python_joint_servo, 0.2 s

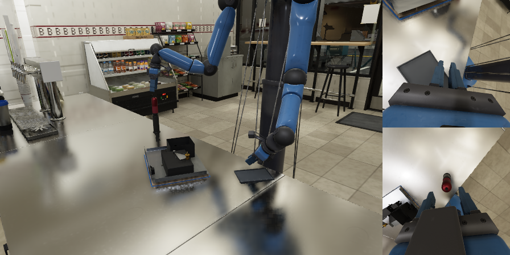R joints 40 11 105 -1 -107 5, 413 -503 283, 11 -11 -99, -71 -71 0, 60. L joints 25 6 59 37 -90 74, 385 208 60, -6 -69 -72, -95 -20 26, 16. Torso joints 844. Base. Camera 1234 821 597, -60 -72 -35, -76 65 -3
right.servo_j([0.701, 0.185, 1.840, -0.017, -1.873, 0.080])
right.gripper.move(0.060)
left.servo_j([0.431, 0.109, 1.022, 0.648, -1.564, 1.300])
left.gripper.move(0.016)
torso.move(0.844)
base.move(0.000, 0.000, 0.000)

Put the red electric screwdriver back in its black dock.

finish()
